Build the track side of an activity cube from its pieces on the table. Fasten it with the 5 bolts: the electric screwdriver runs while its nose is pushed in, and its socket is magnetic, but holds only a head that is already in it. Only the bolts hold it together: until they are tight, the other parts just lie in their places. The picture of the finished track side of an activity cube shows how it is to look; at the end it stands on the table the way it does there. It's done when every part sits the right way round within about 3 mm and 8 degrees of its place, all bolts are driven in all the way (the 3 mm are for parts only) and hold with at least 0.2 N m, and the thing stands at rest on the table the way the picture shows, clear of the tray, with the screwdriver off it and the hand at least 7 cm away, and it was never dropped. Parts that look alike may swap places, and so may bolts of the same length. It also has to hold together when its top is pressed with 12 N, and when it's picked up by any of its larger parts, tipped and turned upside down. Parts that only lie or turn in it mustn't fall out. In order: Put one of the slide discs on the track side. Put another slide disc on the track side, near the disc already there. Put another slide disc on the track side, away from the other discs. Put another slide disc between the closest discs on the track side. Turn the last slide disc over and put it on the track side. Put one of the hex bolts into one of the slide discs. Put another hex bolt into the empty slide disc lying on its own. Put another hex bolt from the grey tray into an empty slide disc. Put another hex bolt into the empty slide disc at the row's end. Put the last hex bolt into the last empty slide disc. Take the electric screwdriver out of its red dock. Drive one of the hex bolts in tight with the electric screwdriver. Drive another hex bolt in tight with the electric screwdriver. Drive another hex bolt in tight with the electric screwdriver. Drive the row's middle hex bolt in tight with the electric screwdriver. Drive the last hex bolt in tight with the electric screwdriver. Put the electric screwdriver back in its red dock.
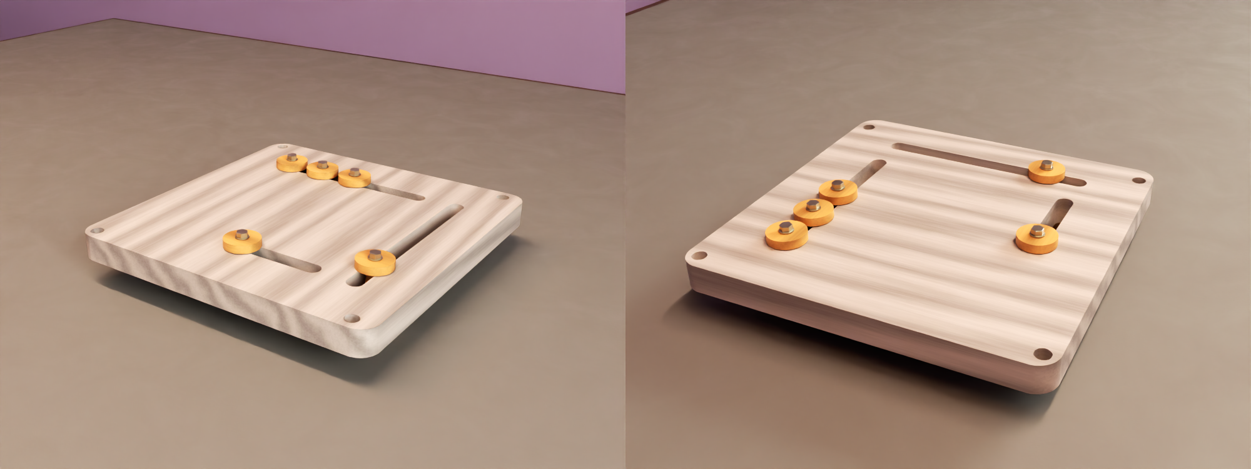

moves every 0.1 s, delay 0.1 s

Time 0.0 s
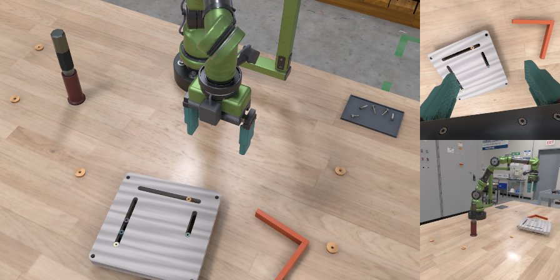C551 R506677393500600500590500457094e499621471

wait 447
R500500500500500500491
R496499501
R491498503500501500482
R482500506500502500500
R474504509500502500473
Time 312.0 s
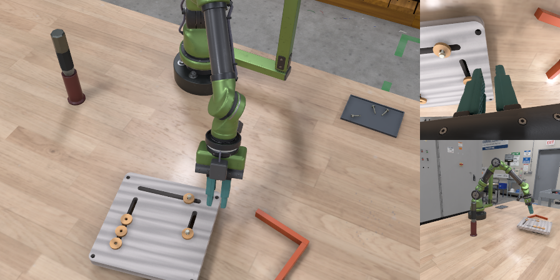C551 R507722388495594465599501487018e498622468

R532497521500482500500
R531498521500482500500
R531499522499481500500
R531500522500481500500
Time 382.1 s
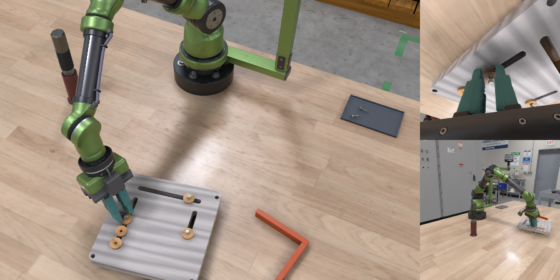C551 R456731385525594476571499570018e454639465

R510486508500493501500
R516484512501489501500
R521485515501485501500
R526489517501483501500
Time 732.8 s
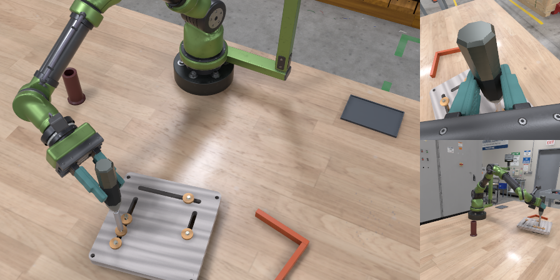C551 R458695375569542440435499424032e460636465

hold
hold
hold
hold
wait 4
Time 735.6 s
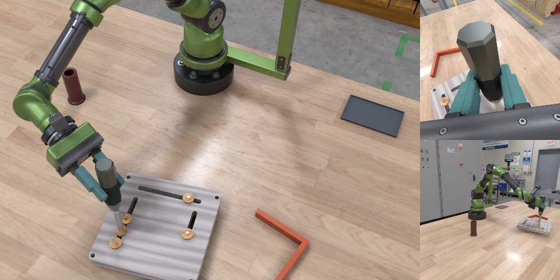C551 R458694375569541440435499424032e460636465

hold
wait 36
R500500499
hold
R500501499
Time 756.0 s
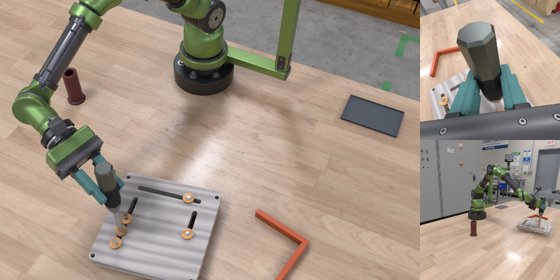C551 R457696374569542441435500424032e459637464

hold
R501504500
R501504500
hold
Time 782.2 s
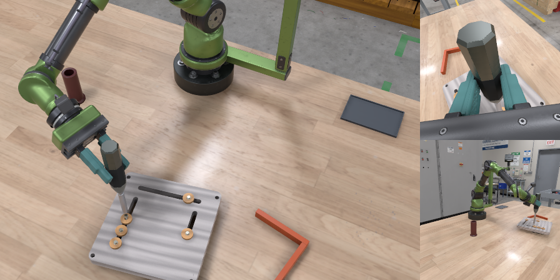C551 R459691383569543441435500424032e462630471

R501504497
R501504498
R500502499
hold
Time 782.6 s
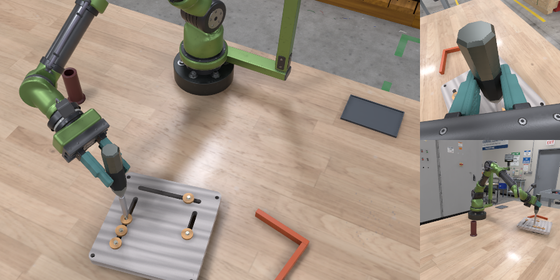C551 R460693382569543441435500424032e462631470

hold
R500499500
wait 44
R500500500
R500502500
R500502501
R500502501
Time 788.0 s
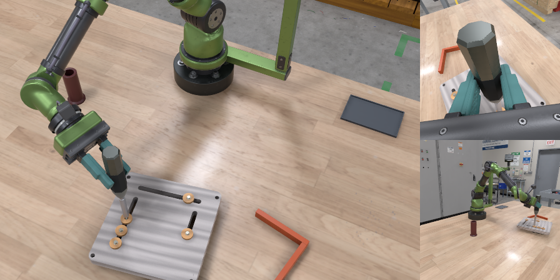C551 R460694382569542441435500424032e462631469

R499499499
R499499499
hold
hold
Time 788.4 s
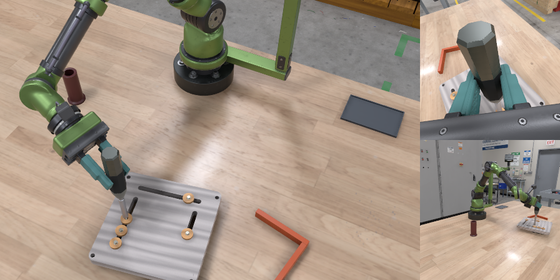C551 R459694382569543441435500424032e461632469

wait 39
R500500499
R501500499
R502501500
R501501501
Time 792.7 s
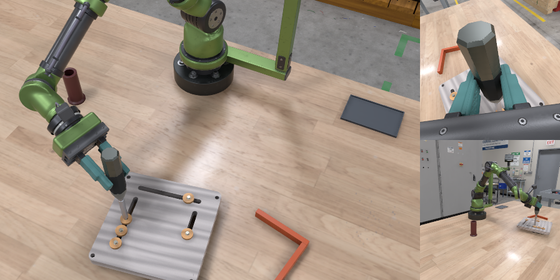C551 R459695381569543441435500424032e461632469

hold
R499500500
hold
R499500499
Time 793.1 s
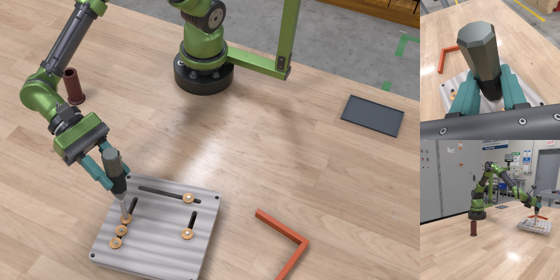C551 R459695381569542441435500424032e461632469

hold
R501500499
R501500500
hold
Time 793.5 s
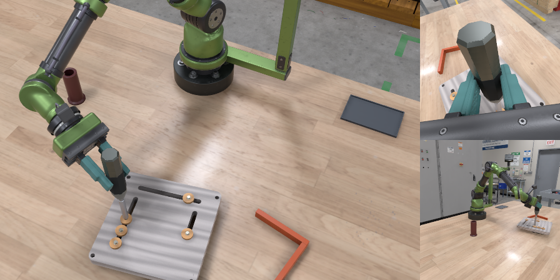C551 R459695381569543441435501424032e461632469

hold
R500499500
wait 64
R499501501
R498503501
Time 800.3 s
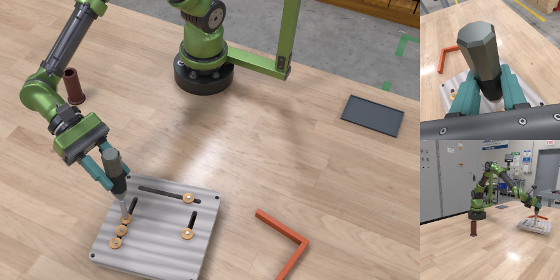C551 R459695381569543441435500424032e461632469

R498504501
R499505501
R500505501
R500505500
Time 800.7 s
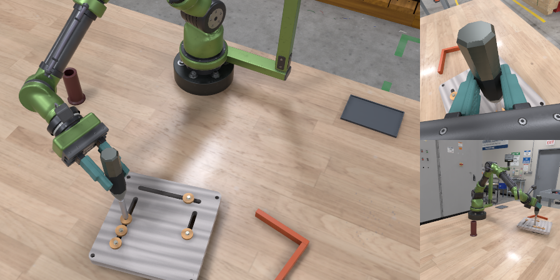C551 R459695382569542441435501424032e461632469

R500504500
hold
R500501500
R500500500
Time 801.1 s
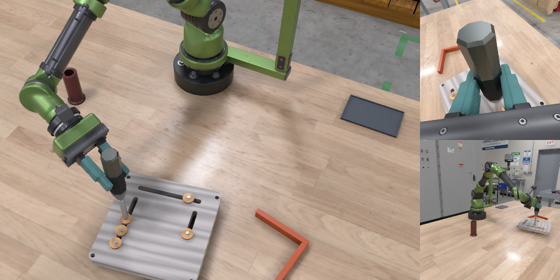C551 R459695382569542441435501424032e461632469

R500500500
hold
hold
hold
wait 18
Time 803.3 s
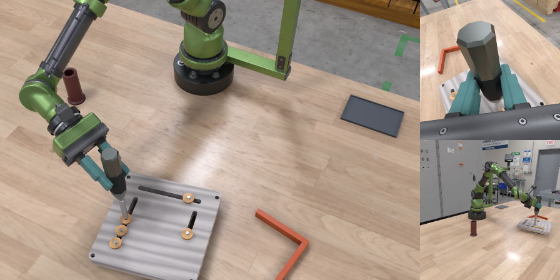C551 R459695381569542441435500424032e461632469

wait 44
R500502500
R500503500
R499503500
R499503500
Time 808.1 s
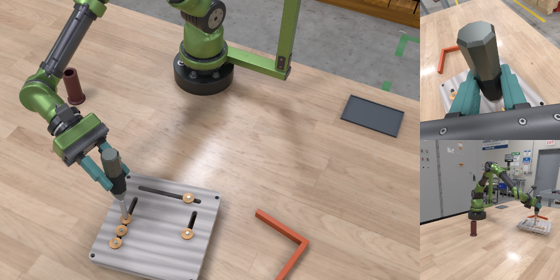C551 R459695381569542441435500424032e461632469

R500504500
hold
hold
R500503500
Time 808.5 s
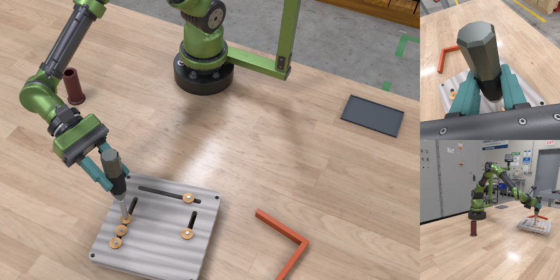C551 R459696381569542441435501424032e461632468

R500504500
hold
R500504500
hold
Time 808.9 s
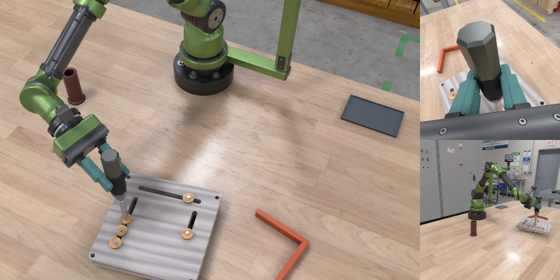C551 R459696381569542441435501424032e461633468

R500504500
hold
R500504500
hold
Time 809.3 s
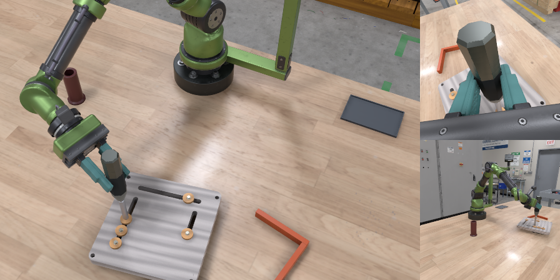C551 R459696381569542441435501424032e461633468

R500504500
hold
R501504500
R501504500
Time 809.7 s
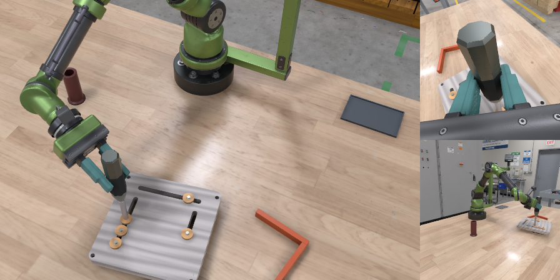C551 R459696381569542441435501424032e461633468

R501504500
R501504500
R502504500
R502504500
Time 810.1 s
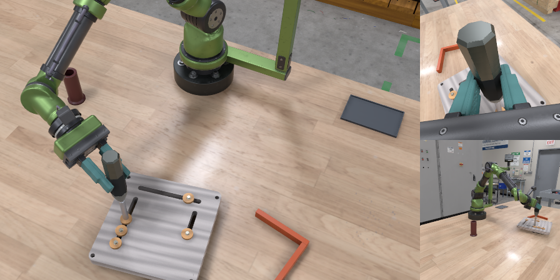C551 R459697382569542441435500424032e461633468

R502504500
hold
R502504500
hold
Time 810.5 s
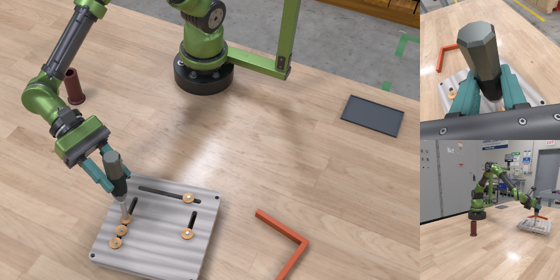C551 R459697382568542441435500424032e461633468

R502504499
hold
R502504500
hold
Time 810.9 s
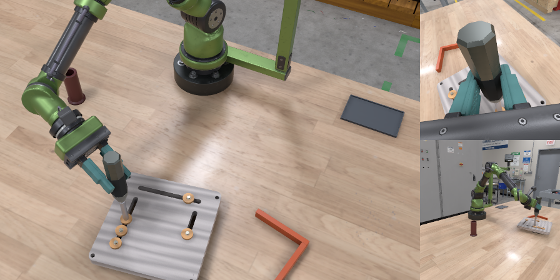C551 R460697381569543441435500424032e461633468

hold
hold
hold
R502504500
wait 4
R502505499
hold
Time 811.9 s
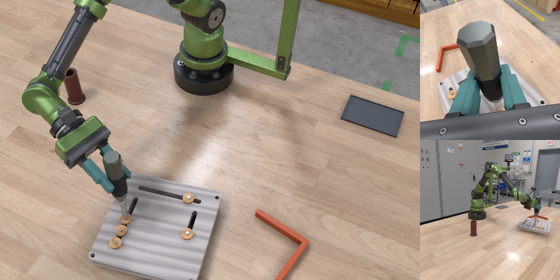C551 R459697382568543441435500424032e461633468

hold
hold
hold
hold
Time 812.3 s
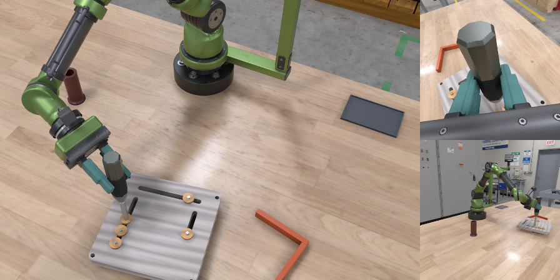C551 R459697381568543441435500424032e461633468

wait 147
R502503500
R501500500
R501498500500500500500
R503499501499500502500
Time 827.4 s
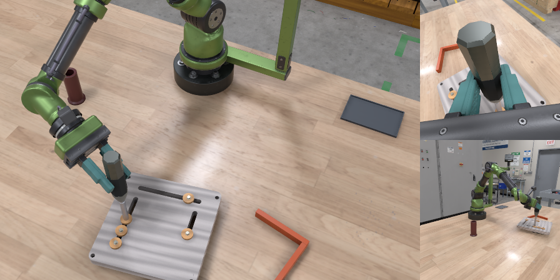C551 R459697381568542441435500424032e461633468

R506500502498500504500
R510500504497500507500
R514501505496500510500
R516502506495499513500
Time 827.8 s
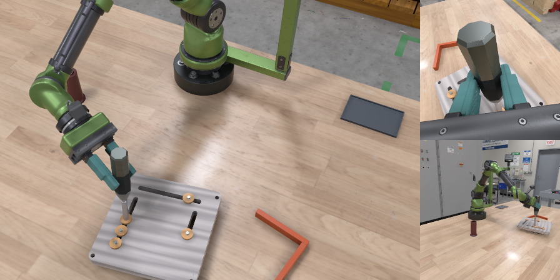C551 R462696383565546439434492425032e464630470

R518503507494499514500
R518505508493499514500
R517506508494499514500
R514506507495499513500
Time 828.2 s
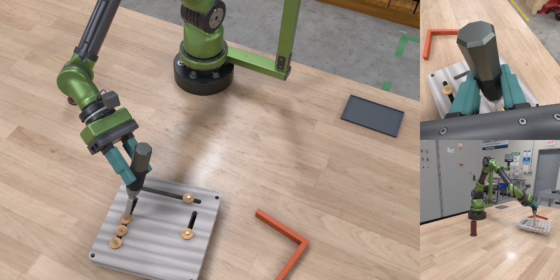C551 R469698386554552434438472427032e471623476

R511506505496499510500
R507504503498500506500
R504501502499500503500
R502497502500501501500
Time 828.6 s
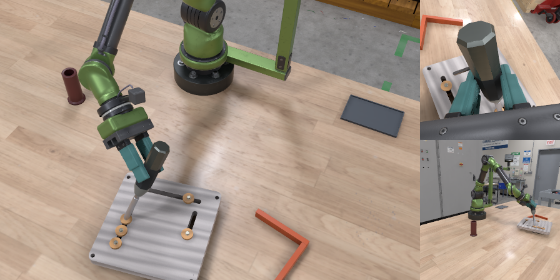C551 R474700388548555431443460428032e476620480

R500491505500502499500
R497484511500504498500
R494478518501506497500
R488475527502509496500
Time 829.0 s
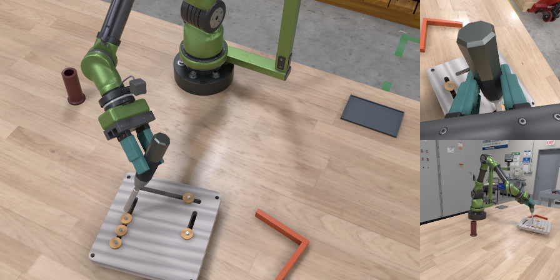C551 R473696391545555430440461431032e479618483

R482475533501512495500
R476478536501514494500
R473481538501515494500
R471484539501515493500
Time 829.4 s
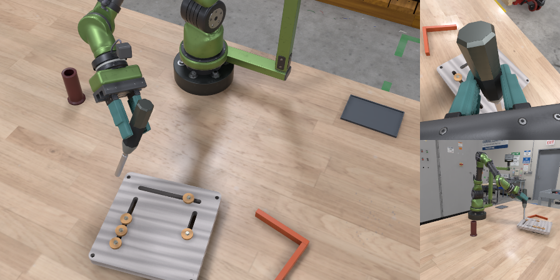C551 R465686406536554423425467442032e487613496

R470486539501514493500
R469486539500514493500
R468487540500514494500
R468490541500514494500
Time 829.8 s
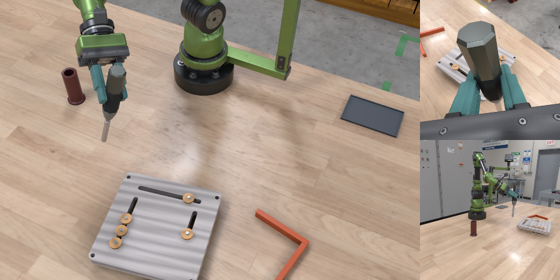C551 R452680423524551417412476460032e494612506

R468491542499514494500
R469492543499514494500
R470492543499514494500
R469494543498514494500
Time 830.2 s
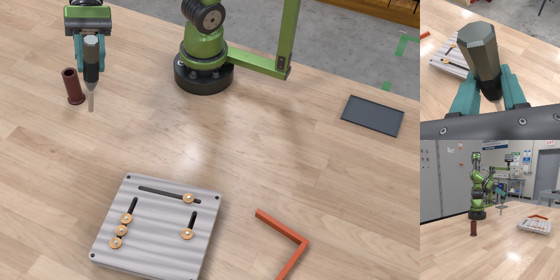C551 R438676441511549414404484479032e498612510

R468496543498513494500
R468498544498513494500
R468499544497513495500
R469501543497513495500
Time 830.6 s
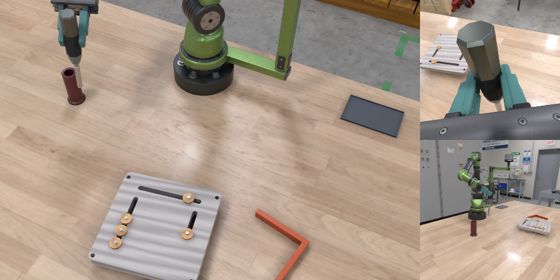C551 R425675459497546411400492499032e496612510

R471506541497512496500
R476513535498510496500
R481518527498508497500
R487524518498506498500
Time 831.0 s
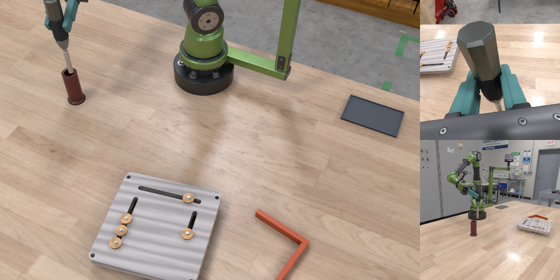C551 R413679475486543411401499515032e486612508

R492529511499504499500
R496532505
R499532501
R500529500
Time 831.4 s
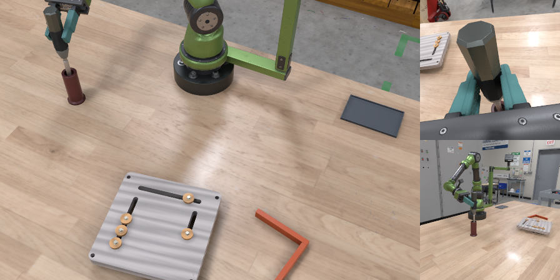C551 R410692479482542411402500520032e474615506

R501526500
R500522500
R500516501
R500511501
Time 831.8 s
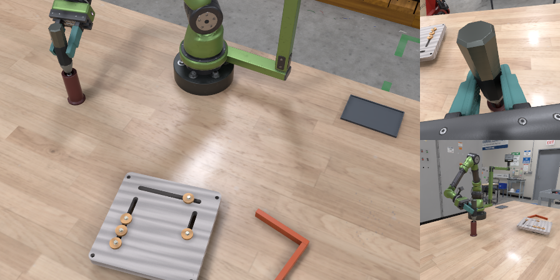C551 R410702479482543411402500520032e465619504

R500508500
R500505500
R501502500
hold
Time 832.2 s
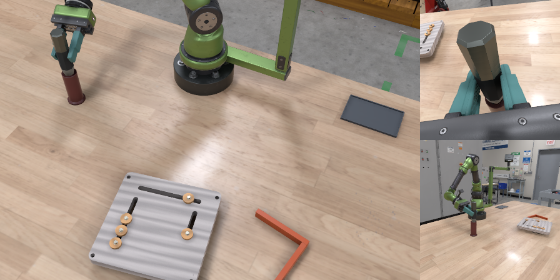C551 R410706480482543411402500520032e461620504

hold
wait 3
R500500500
hold
R500501500
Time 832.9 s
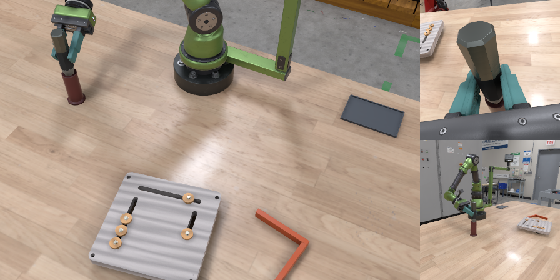C551 R410706480482543411402500520032e461620504

R500502499
R500502499
R500499500
hold
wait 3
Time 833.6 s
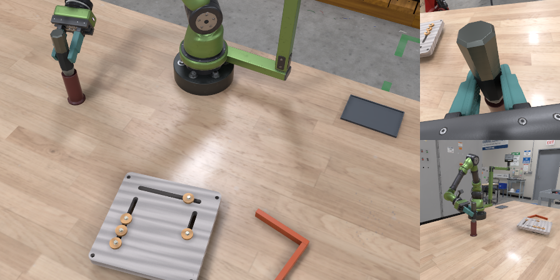C551 R410706480482543411402500520032e461621504

hold
hold
hold
hold
R501500499500500500521
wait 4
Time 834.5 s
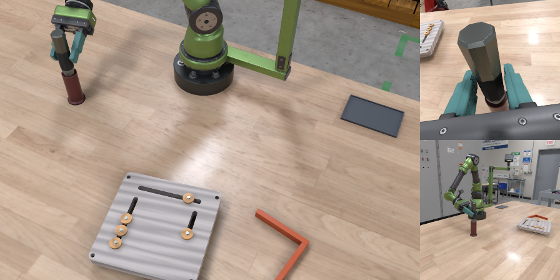C551 R410706479482543411402500520047e461620504

R500500500
R500499502500500500503
R500497506
R502494512500500500505
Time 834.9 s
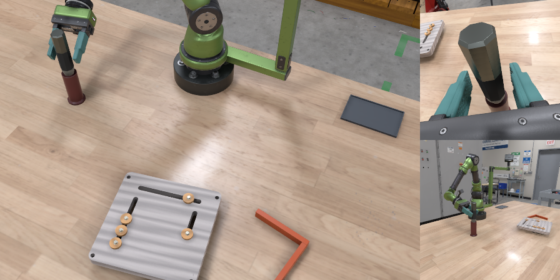C551 R410706480482543411402500520056e461620504

R504490518e503498502
R505488522
R505486522e503498501
R503487520
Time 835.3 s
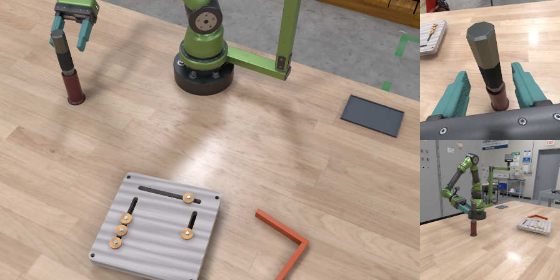C551 R412701488482543411402500520061e463619505

R502490514
R501494508
R501498503
hold
